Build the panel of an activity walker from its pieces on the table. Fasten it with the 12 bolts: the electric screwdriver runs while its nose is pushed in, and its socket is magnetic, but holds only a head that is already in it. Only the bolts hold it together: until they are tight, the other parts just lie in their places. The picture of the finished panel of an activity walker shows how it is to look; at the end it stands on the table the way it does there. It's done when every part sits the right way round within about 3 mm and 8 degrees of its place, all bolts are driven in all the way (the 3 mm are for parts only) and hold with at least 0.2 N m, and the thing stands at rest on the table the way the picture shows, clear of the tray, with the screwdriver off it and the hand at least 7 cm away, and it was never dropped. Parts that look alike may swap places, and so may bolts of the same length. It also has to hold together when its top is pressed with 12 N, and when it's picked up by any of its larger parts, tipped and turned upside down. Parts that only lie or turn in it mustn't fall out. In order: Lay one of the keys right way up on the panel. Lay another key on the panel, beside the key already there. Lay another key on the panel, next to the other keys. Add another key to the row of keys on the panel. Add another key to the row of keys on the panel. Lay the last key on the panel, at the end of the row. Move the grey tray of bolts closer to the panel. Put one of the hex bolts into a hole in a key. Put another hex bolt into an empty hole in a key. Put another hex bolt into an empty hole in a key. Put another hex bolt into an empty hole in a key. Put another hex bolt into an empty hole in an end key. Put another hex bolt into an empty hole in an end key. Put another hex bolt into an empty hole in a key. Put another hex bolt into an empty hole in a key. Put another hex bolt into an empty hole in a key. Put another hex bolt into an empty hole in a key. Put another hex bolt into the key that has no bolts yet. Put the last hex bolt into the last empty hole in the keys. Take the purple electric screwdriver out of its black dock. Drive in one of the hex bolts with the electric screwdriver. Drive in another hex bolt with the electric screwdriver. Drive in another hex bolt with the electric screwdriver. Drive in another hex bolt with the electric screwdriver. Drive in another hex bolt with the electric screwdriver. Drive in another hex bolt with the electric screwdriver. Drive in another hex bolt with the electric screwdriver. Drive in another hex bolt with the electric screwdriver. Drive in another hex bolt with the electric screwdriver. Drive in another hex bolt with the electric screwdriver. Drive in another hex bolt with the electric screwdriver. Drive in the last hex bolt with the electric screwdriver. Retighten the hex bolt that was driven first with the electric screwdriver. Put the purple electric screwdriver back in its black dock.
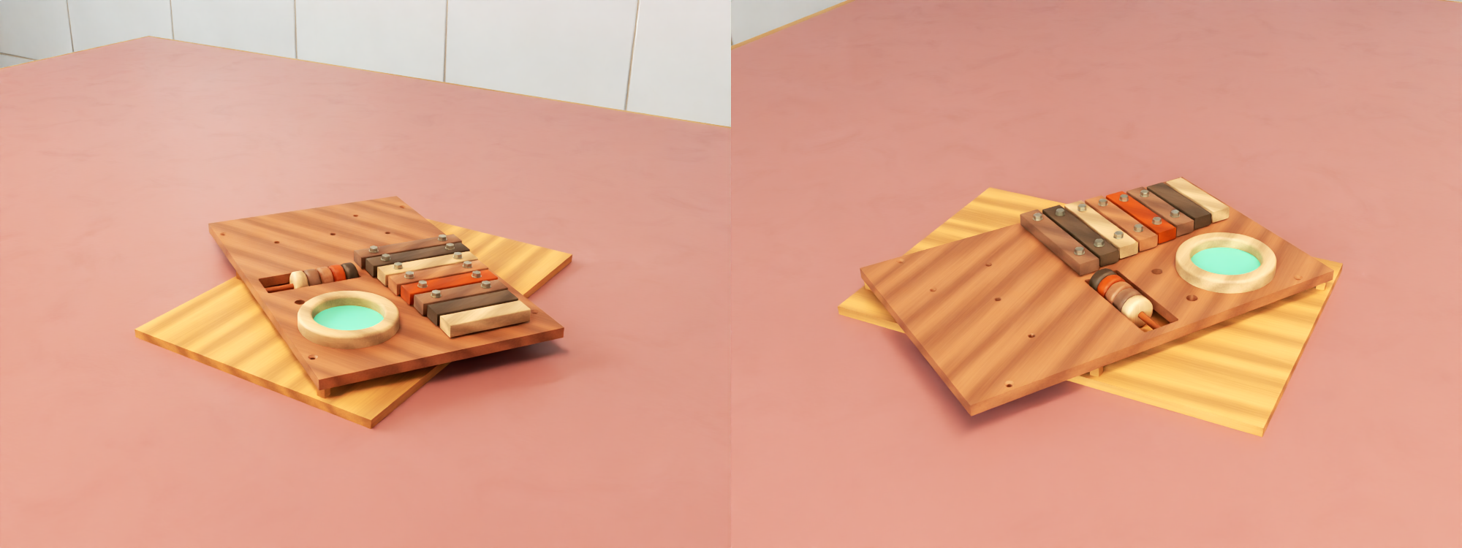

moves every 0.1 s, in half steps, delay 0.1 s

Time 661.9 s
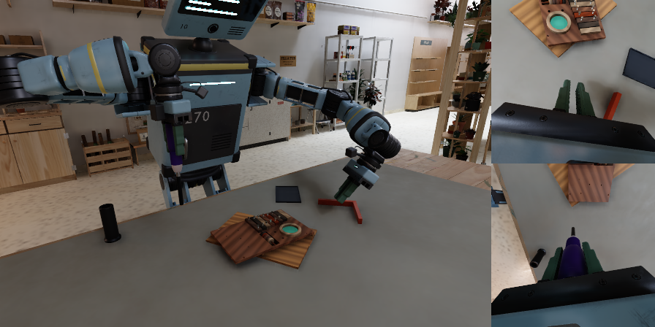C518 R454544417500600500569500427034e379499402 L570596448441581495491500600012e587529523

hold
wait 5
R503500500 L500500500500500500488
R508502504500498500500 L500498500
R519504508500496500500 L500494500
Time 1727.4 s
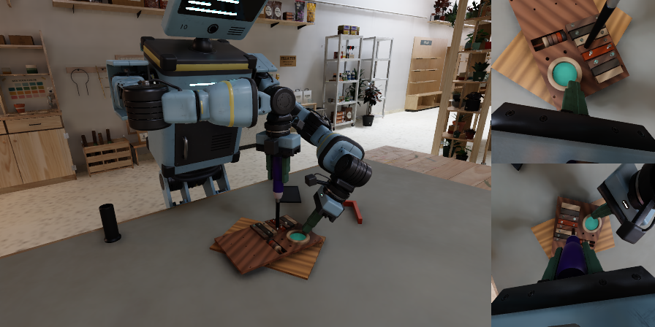C518 R520570429501600503581501441034e445514407 L539607423447584506512501599000e560548496

hold
hold
hold
hold
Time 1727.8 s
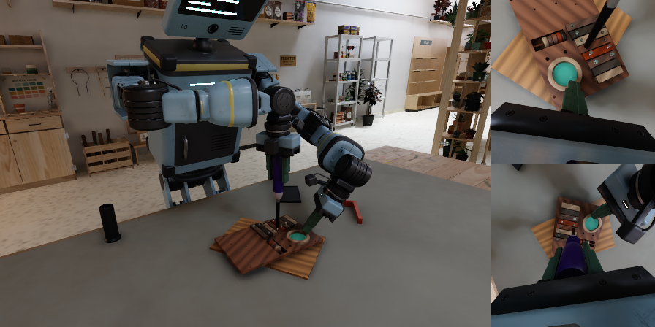C518 R520570429501600503581501441034e445514407 L539607423447584506512501599000e560548496

hold
hold
hold
hold
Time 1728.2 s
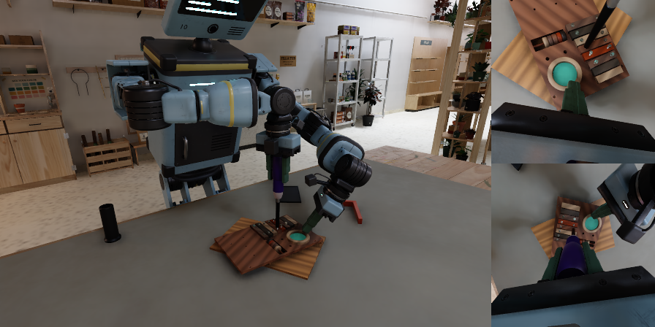C518 R520570429501600503581501441034e445514407 L539607423447584506512501599000e560548496

hold
hold
hold
hold
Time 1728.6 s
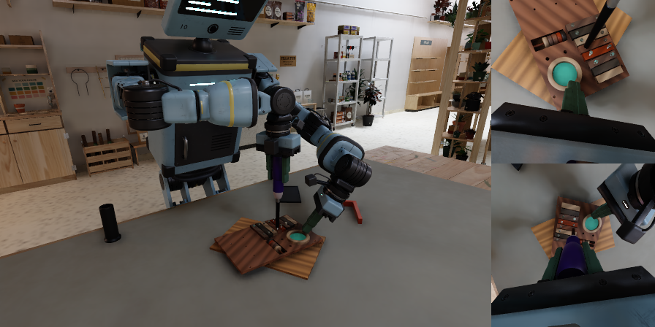C518 R520570429501600503581501441034e445514407 L539607423447584506512501599000e560548496

hold
hold
hold
hold
